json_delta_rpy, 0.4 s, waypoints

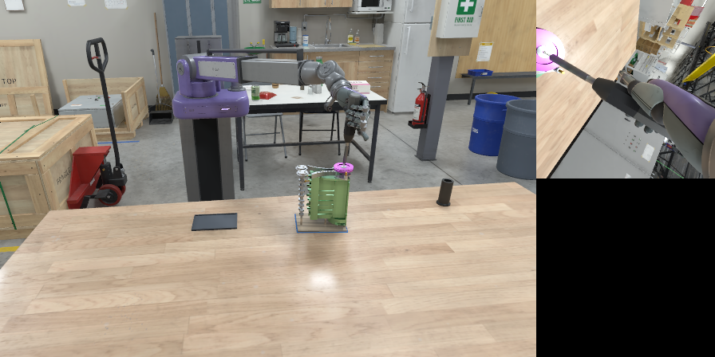R 856 452 346, 77 -47 -43, 44 88 -18, 0, tips 65 96 79, 21 43 88, 5 35 81, -11 32 76, -28 39 73. Base. Camera 1826 120 659, -90 10 -42, 11 99 -1

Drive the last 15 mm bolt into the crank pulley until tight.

{"arm": {"position": {"x": -2.1, "y": -0.3, "z": -0.7}, "rotation": {"roll": 0.1, "pitch": 0.1, "yaw": 0.0}, "thumb": {"thumb_x": -0.6, "thumb_y": -0.1, "thumb_z": 0.2}, "index": {"index_x": 0.1, "index_y": -1.6, "index_z": -4.3}, "middle": {"middle_x": 0.0, "middle_y": -0.8, "middle_z": -5.0}, "ring": {"ring_x": 0.0, "ring_y": -0.2, "ring_z": -4.0}, "little": {"little_x": 0.1, "little_y": -0.3, "little_z": -1.5}}}
